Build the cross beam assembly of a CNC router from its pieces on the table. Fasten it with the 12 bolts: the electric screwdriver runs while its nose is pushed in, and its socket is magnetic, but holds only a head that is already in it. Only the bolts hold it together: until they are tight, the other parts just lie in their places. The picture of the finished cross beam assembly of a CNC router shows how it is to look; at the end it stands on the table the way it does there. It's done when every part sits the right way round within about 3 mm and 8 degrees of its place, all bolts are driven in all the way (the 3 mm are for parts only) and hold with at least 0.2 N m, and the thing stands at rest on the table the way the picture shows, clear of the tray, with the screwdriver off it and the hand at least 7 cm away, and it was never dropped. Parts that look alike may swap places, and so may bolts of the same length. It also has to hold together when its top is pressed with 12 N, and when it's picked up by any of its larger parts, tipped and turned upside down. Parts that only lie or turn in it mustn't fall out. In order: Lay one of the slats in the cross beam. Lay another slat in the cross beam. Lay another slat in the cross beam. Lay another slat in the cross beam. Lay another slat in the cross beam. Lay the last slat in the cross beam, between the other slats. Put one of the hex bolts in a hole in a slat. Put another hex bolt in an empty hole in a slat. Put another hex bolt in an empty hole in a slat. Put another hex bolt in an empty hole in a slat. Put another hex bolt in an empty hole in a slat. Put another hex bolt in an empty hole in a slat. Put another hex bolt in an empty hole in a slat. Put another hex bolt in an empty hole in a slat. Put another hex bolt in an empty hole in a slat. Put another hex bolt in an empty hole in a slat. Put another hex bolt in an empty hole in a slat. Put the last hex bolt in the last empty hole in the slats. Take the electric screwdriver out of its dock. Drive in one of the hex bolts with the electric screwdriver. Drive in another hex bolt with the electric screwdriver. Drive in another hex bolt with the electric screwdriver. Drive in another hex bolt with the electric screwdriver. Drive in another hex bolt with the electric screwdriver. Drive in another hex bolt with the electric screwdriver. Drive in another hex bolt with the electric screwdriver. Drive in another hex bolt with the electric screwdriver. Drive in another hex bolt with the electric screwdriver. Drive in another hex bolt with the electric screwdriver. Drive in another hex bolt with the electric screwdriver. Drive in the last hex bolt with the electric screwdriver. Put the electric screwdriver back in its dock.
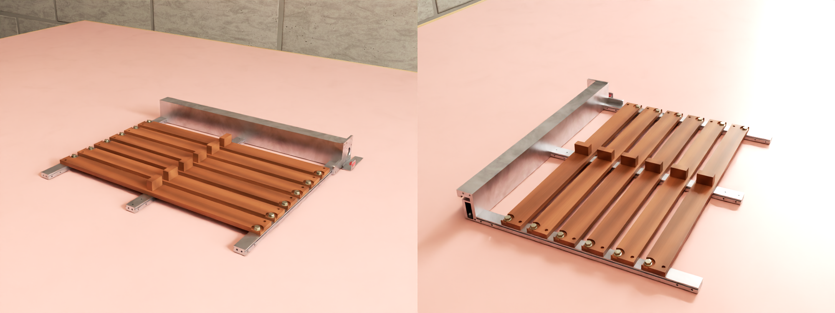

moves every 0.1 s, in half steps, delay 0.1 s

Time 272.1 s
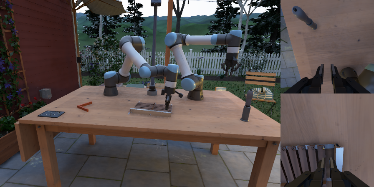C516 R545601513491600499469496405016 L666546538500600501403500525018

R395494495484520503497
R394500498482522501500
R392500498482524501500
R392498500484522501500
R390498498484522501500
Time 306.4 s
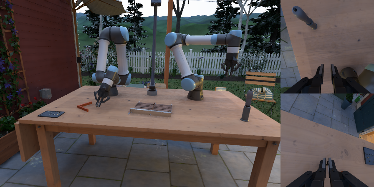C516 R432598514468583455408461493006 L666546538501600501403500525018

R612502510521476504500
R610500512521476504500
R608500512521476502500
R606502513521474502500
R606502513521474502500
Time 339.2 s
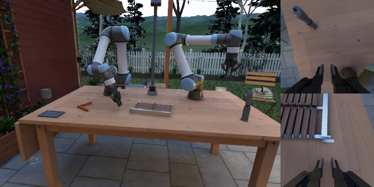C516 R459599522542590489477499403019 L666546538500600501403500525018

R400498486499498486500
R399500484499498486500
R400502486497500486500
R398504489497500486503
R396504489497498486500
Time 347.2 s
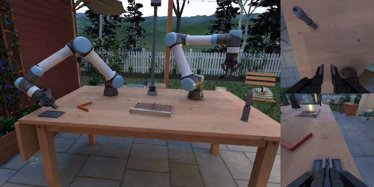C516 R356599509582556486484499401006 L666546538501600501403500525018

R603494515505500513500
R605500517503502516500
R605500517503502518500
R605498519503500518500
R604498521503500516500
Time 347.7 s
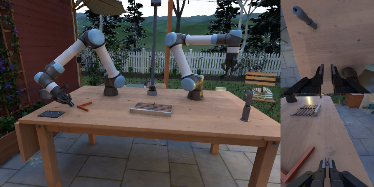C516 R384597513573567488483501401006 L666546538501600501403500525018

R604498521503502516500
R606500521503502516500
R605502519503502516500
R607502517503500516500
R607500515503500516500
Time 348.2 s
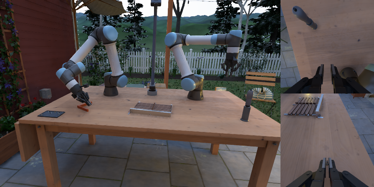C516 R415598519562578490482502402006 L666546538501600501403500525018

R607500515503502516500
R603500515503502514500
R605498515503502514500
R608498514503502516500
R607500517503500516500
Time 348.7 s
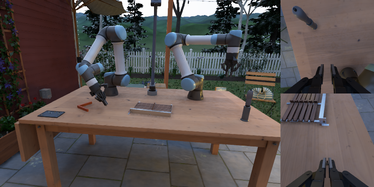C516 R445598523549587492481502402006 L666546538501600501403500525018

R603502517503500514500
R603500517501502514500
R603500517501502514500
R603500515503502514500
R605500515503500514500
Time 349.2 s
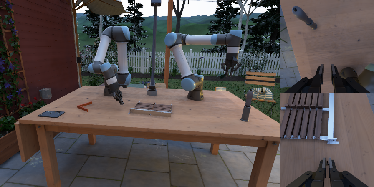C516 R473598528536593494480502402006 L666546538501600501403500525018

R605500517503500514500
R608504521503502514500
R609504518503502514500
R609504516503502516500
R607502515503500516500
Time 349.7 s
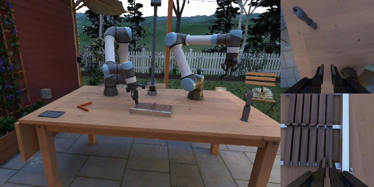C516 R502599533522597497478502402006 L666546538501600501403501525018

R607500515501500514500
R605500515501502514500
R605500517503502514500
R605498517503500514500
R607496515503500514500
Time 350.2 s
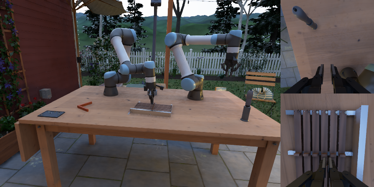C516 R531599537507600500477501403006 L666546538501600501403501525018

R607498515503502514500
R603502515503502514500
R592512513502500512500
R578522512501500508500
R559530509501500506500
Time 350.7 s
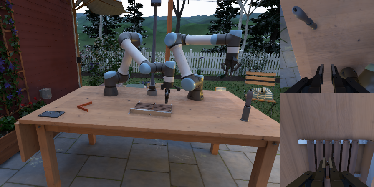C516 R558600541494600502476500403006 L666546538501600501403501525018

R540528505
R521524502
R508516500
hold
hold
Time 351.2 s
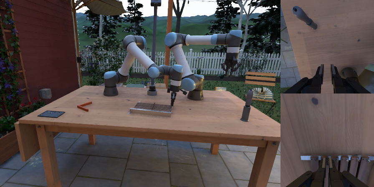C516 R565606542492600502476500403006 L666546538501600501403500525018

hold
hold
hold
R500500500
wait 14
R500502500496502501500
R502504500494502501500
hold
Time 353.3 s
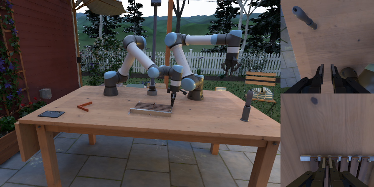C516 R565607542492600501475499403006 L666546538501600501403500525018

R500502500
R500502500
R500504500
R502506500
hold
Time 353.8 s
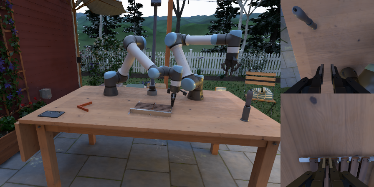C516 R566608542491600500475498403006 L666546538501600501403500525018

R502504502
R500504502
hold
hold
hold
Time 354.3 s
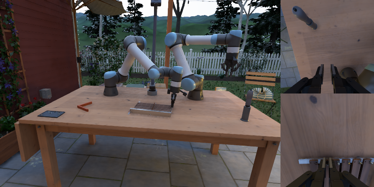C516 R566608542491600500475498403006 L666546538501600501403500525018

hold
hold
R500500500500500502515
R500500500500500502505
hold
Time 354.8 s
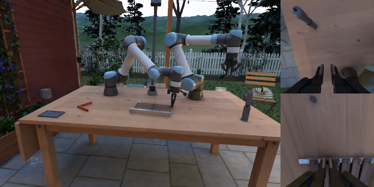C516 R566608542491600500475498403022 L666546538501600501403500525018

hold
hold
hold
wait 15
R498494498
R491486498500500498500
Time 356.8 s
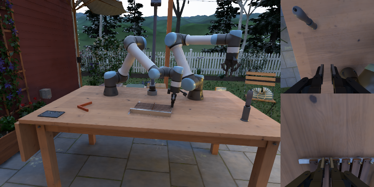C516 R566608542491600500475498403011 L666546538501600501403500525018

R479474498
R463468497499500496500
R441468491499498492500
R422474486500498490504
R408484487500498488500
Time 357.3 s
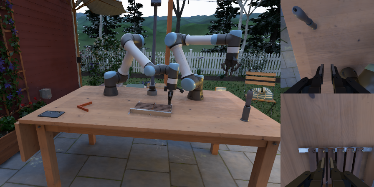C516 R555601541496600499476498403011 L666546538500600501403500525018

R400494488499498486497
R394500487499498484500
R395500485499498484500
R397500485499498486500
R399500484499498486500
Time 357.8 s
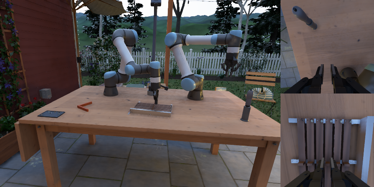C516 R528600537511599498477500403013 L666546538500600501403500525018

R399500484499496486500
R397498485499496486504
R398498487499498486500
R398500487499498484496
R398500487499498484500
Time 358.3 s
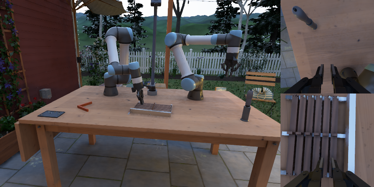C516 R500599533525597497480502402016 L666546538500600501403500525018

R397500485499498486500
R397500483499498486500
R399502482499498486500
R401500484499498486500
R400500486499496486505
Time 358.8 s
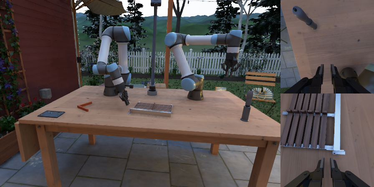C516 R475599529539592495482502402014 L666546538500600501403500525018

R396498487497496486500
R395498485497498486500
R393500483499498484500
R393504483499498484500
R395504483499498486500
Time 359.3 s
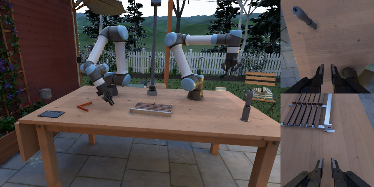C516 R447599525552585494485502401019 L666546538500600501403500525018

R399502482499498486500
R399500482499496486503
R397500485499496484500
R400500486497498484500
R398500489497498484497
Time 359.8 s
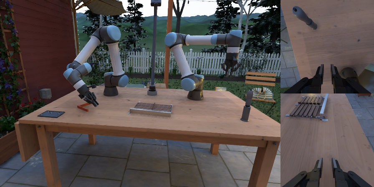C516 R416599520565575493488502401022 L666546538500600501403500525018

R400498486499498484500
R397498485499498484500
R397500483497498484500
R399502480497498484500
R401504482499498484500
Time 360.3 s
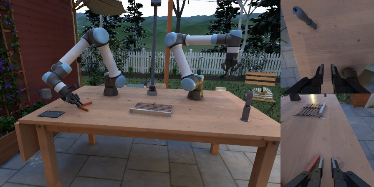C516 R390598517575566492489501401019 L666546538500600501403500525018

R399506482499498484500
R403512484497498486500
R412520484498498488500
R428528487498498490500
R448534492499500492500
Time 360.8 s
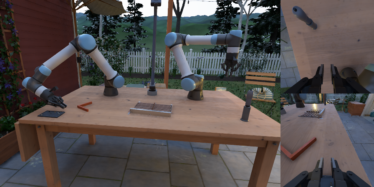C516 R362601512583555492491500400019 L666546538500600501403500525018

R469530496
R485520497
R493508497
R498504500
hold
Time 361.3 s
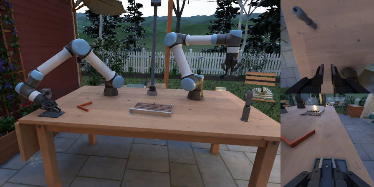C516 R356607511585553492491499400019 L666546538501600501403500525018

hold
hold
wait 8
R500500500500500500493
R500500500500498500500
R498502500
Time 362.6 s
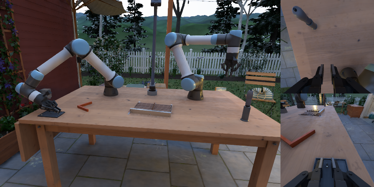C516 R356607511584553492491499400012 L666546538501600501403500525018

R498506500500496500500
R500508500500496500500
R500510500500496500500
R500512500
R500512500500498500500
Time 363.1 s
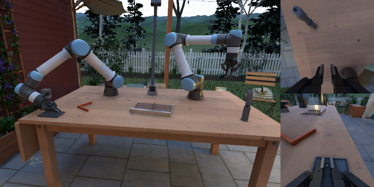C516 R355609511585553495494499400012 L666546538501600501403500525018

R500508500
R500504500
R500502500
hold
R500502500500500500488
hold
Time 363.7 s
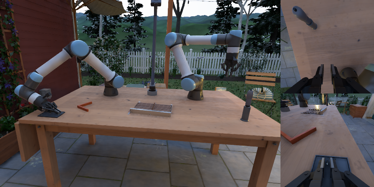C516 R355610511585553495495499400011 L666546538501600501403500525018

hold
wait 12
R502500500
R504492501
R511480502
R523464504500500502500
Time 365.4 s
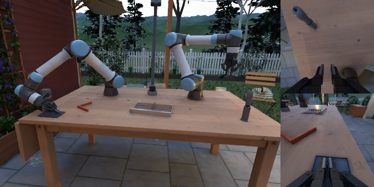C516 R356609511585553495495499400006 L666546538501600501403500525018

R542456506501500504500
R563454511501500506500
R582462513502500510500
R595474517502502512500
R603484519503502514500
